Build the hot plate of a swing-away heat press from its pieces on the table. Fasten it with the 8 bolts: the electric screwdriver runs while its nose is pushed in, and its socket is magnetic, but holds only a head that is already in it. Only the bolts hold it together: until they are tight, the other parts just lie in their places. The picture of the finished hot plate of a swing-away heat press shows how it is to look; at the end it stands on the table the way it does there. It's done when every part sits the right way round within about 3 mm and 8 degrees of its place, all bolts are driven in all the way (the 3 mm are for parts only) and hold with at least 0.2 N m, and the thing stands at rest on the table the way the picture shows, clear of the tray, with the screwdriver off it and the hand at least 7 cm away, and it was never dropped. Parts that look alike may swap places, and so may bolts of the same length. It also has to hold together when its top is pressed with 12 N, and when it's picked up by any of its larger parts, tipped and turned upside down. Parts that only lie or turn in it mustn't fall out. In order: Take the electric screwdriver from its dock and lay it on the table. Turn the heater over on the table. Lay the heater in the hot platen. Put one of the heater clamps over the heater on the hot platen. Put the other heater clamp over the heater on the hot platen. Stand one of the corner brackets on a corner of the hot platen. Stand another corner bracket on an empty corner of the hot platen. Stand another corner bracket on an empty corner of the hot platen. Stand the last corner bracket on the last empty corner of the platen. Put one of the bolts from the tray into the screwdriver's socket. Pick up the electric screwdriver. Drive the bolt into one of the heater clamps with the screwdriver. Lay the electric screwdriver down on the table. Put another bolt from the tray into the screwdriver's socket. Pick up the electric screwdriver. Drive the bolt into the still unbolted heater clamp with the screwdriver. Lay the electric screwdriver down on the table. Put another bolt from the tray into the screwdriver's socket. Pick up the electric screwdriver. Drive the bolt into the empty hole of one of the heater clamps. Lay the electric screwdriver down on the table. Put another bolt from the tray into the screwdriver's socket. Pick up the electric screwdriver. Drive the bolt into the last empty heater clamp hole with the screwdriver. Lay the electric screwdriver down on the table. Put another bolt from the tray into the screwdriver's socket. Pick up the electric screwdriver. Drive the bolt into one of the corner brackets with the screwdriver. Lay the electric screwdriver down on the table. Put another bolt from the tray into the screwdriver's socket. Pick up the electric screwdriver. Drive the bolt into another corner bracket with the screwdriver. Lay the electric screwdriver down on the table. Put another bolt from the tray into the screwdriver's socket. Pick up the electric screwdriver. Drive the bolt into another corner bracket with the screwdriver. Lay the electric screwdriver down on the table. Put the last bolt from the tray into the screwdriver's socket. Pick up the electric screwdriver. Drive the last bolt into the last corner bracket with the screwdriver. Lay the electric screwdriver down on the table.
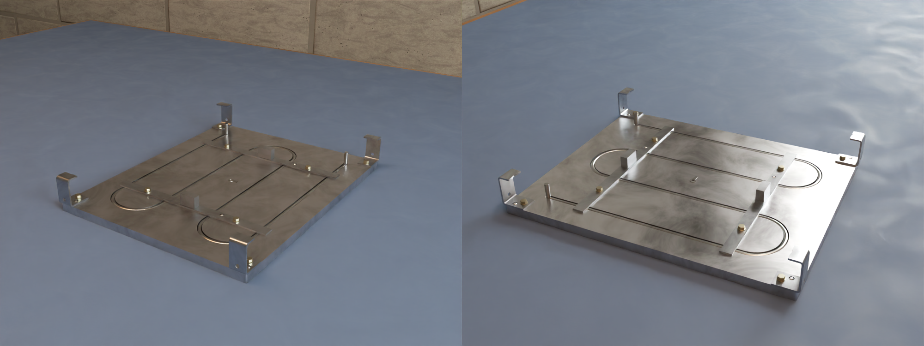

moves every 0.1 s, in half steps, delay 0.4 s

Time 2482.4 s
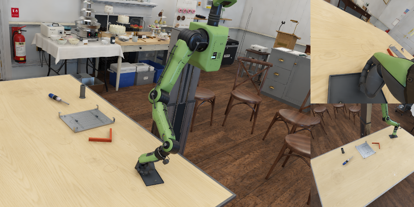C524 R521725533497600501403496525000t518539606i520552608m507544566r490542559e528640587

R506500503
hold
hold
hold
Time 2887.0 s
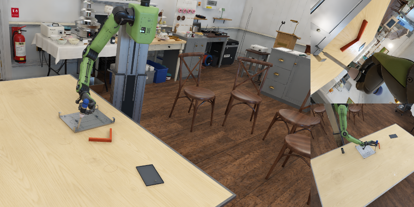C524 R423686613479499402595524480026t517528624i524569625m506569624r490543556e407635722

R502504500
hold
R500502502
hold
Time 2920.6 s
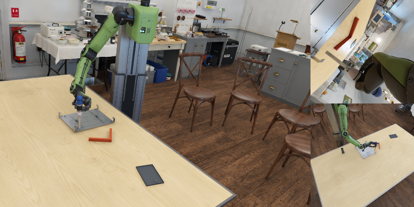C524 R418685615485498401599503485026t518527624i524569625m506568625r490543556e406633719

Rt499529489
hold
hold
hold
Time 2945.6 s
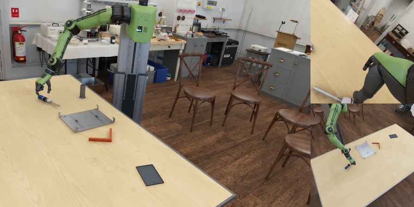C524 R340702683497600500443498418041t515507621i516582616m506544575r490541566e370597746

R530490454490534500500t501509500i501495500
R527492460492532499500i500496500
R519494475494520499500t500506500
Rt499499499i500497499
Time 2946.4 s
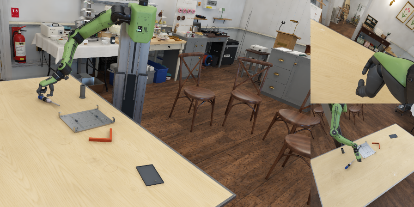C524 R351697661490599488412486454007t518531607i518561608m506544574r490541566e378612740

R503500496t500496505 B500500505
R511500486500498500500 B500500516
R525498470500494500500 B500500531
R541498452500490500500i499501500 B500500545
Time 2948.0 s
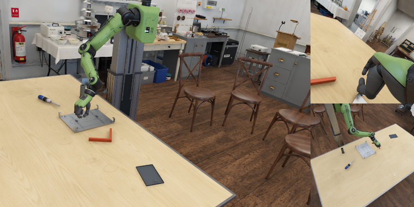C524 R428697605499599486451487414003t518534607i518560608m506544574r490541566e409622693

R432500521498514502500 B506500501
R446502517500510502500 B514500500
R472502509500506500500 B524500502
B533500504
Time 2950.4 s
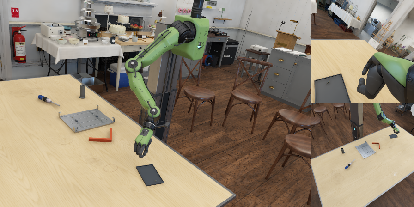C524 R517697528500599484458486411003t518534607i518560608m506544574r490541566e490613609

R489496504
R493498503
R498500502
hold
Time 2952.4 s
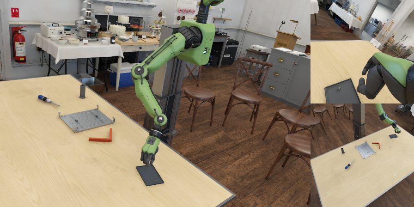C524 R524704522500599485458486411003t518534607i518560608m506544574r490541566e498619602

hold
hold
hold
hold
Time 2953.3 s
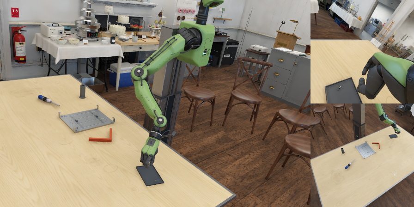C524 R524705522500599485458486411003t518534607i518560608m506544574r490541566e498620602

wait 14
R500502500
R500506498
R502514498502500502500
R505526497504502503500
R509538495506502503500
R514544498506500501500
R518546501508498501500
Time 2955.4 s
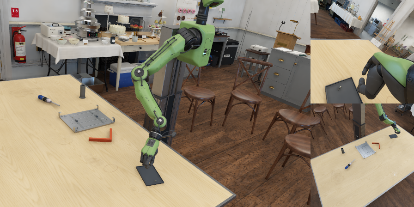C524 R524706522500599485458486411003t518534607i518560608m506544574r490541566e499620602

R520540503508498501500
R520534503506500501500
R518526503504500501500
R515520505504498501500
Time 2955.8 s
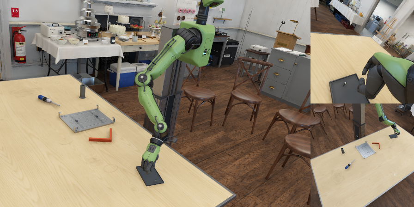C524 R526714522498599490457490410003t518534607i518560608m506544574r490541566e505627603

R511514504
R508510501502500500500
R506506501
hold
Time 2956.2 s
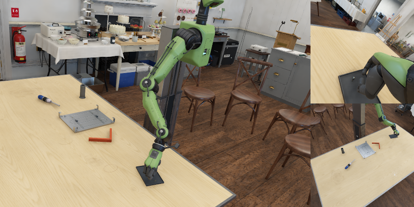C524 R530721522498600495458494409003t518534607i518560608m506544574r490541566e513633603

hold
hold
hold
hold
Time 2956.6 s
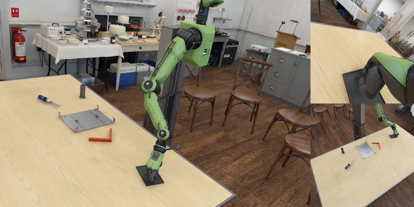C524 R532723523498600496458496409003t518534607i518560608m506544574r490541566e516635603

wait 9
R500500498500498500500
R505502495500494502500
R507504493500492502500
R509506493498490500500
R509508493498490500500
R507510497500494500500
R504510499500496500500
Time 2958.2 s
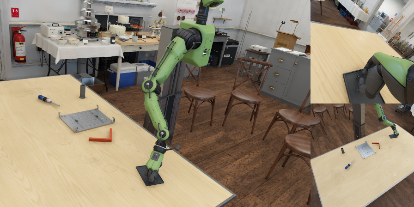C524 R532723522498600496461496408003t518534607i518560608m506544574r490541566e516635603

hold
Rt500499500
hold
hold
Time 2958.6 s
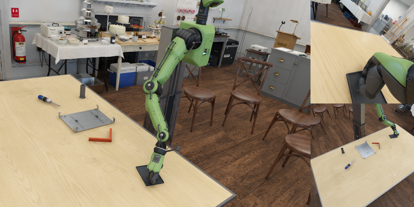C524 R534725521498600496466496406003t518534606i518560608m506544574r490541566e518636602

Rt500499501
hold
hold
R500498498t500499502
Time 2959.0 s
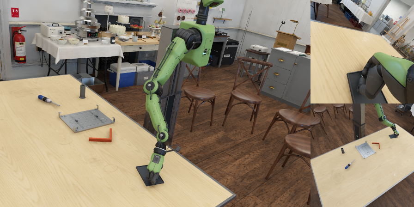C524 R534725521498600496467496406003t518534605i518560608m506544574r490541566e519636602

hold
Rt499499502
R500500500
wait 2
Rt500499500
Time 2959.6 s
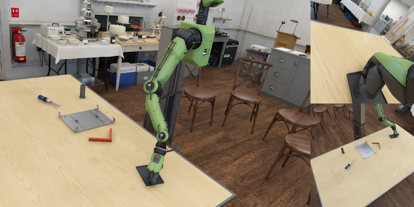C524 R534725521498600496467496406003t518534606i518560608m506544574r490541566e519636602

Rt501504500i501495500
hold
Ri501495500
Rt500502500i500500499
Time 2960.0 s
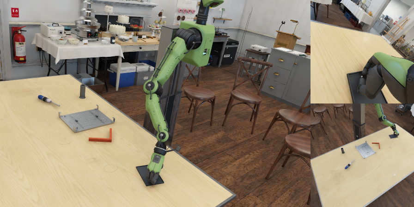C524 R534725521498600496467496406003t517534607i518560608m506544574r490541566e519636602

Ri500500499
Rt500501500
Rt500503500
Rt500503500
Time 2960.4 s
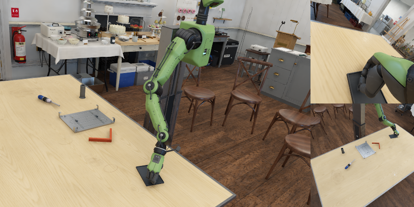C524 R534725521498600496467496406000t518537607i519556609m506544574r490541566e519636602

Rt500503500
Rt500499500i500499500
Rt500500499i500497499m500500497r500500498
Rr500500497
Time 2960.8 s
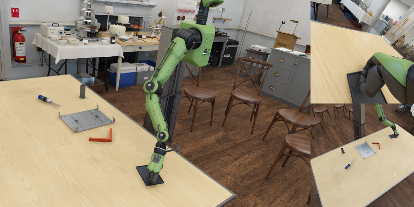C524 R534725521498600496467496406000t518539606i519557608m506544574r490541566e519636602

Ri500497499m500500497
Rt500501500m500500497r500500497
R500498500500502500500m500500497r500500497
Rt500502499m500500497
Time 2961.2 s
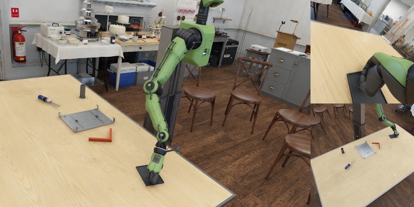C524 R534725521498600496467496406000t518541605i519556608m506544574r490541566e519636602

R497500504500500500500m500500497r500501498
R494500509t500503499r500501498
R492500511500498500500
R490500510
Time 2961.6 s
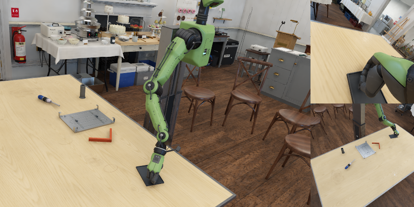C524 R534725521498600496466496406000t518541605i519555607m506544569r490541561e519636602

R492500511i500498499
R500500500
hold
hold
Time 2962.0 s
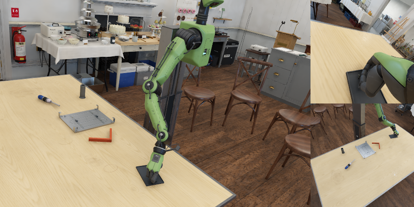C524 R533725523498600496466496406000t518542605i519554607m506544567r490542559e517636603

hold
hold
hold
hold
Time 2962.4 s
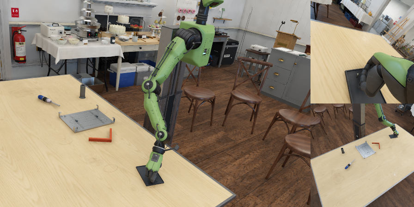C524 R532725523498600496467496406000t518542605i519554607m506544567r490542559e517635603

hold
R500498502
R497498506
R494498509
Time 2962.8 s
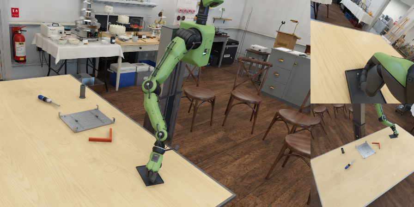C524 R532725523498600496467496406000t518542605i519554607m506544567r490542559e517635603

R492500511
R492500509500502500500
R495500507
hold
hold
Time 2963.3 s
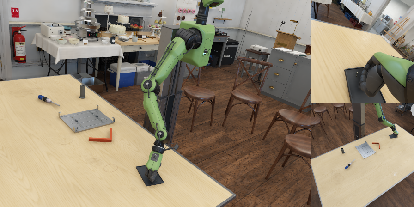C524 R532725524498600496467496406000t518542605i519554607m506544567r490542559e515635604

hold
hold
hold
Rt500501500
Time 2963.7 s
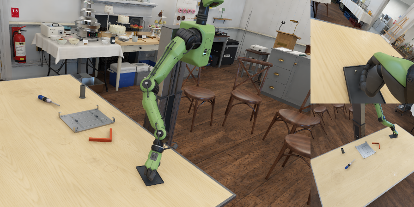C524 R531725525498600496466496406000t518542605i519554607m506544567r490542559e514635605

Rt500498500i500501500m500500502r500499503
Rt500494501i499505501m500500505r500499505
Rt500492501i499506500m500500504r500499506
Ri499505500r500500505
Ri500502500m500500502
Rm500500502r500500501
Rm500500502
Rm500500502
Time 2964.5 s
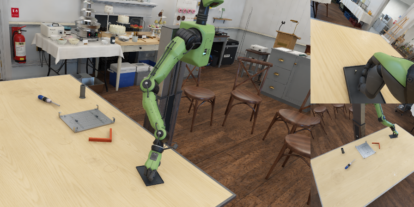C524 R531725525498600496466496406000t517536606i518559607m506544571r490540564e514635605

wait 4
R500498500
R500490502
R495480503498500502500
R489470504496500501500
R481466507496500501500
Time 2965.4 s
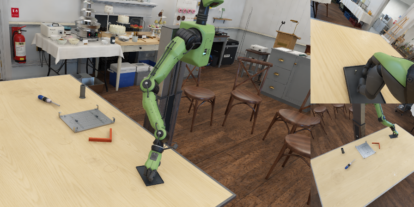C524 R531725525498600496466496406004t517534606i518560608m506544574r490540566e514635605

R478470508496500501500
R476474510
R480482509498500500500
R485488507
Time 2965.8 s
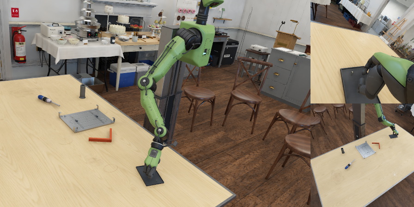C524 R529720526498600494466494406004t517534606i518560608m506544574r490540566e510632605

hold
R498498502
hold
hold
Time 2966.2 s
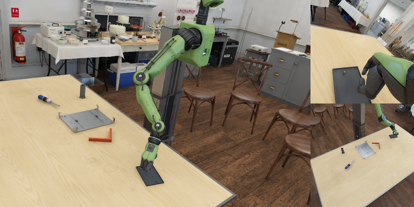C524 R525715528497600492466492406004t517534606i518560608m506544574r490540566e503627606

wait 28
R500498500500500500500
R500480500498500502500
R502462498496498501500
R514472488497488504500
R526500476499476504500
R531522471501472506500
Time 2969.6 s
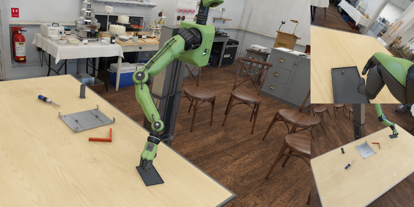C524 R524715528497600492466492406004t517534606i518560608m506544574r490540566e501625606

R527530472501472506500
R517520483499482504500
R505506493
hold
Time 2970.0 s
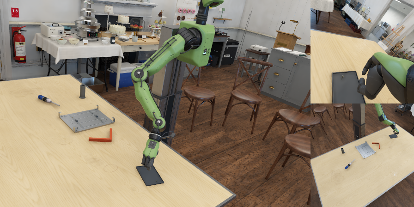C524 R526710525496599490474489404004t517534606i518560608m506544574r490540566e500623604

R498500500500500500500
R500500500
hold
hold
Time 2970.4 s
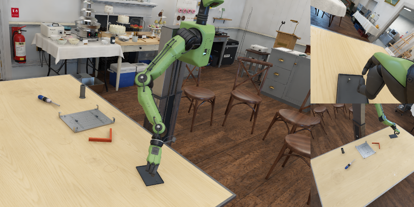C524 R530715521494599490488489401004t517534606i518560608m506544574r490540566e505628603

hold
hold
hold
hold
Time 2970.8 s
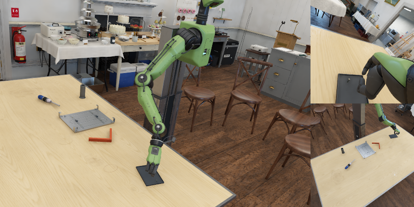C524 R530715521494599490488489401004t517534606i518560608m506544574r490540566e505628603

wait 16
R502502500
R504510499500504500500
R506518499502506498500
R510524502503508496500
R510526504505508497500
R510520504502506498500
R508516503502504498500
R508512501502504498500
